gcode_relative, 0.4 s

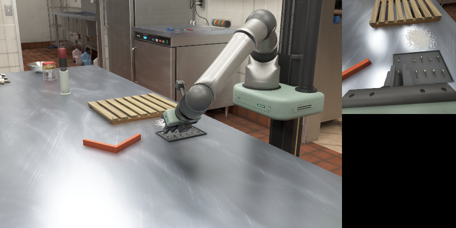R 595 183 35, 1 -76 -65, -100 -1 0, 14. Base. Camera 1164 1214 455, -46 -83 -30, -87 49 0

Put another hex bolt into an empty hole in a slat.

G91 G1 X1.2 Y-17.6 Z-1.2 A0.0 B0.0 C0.5 S14.0
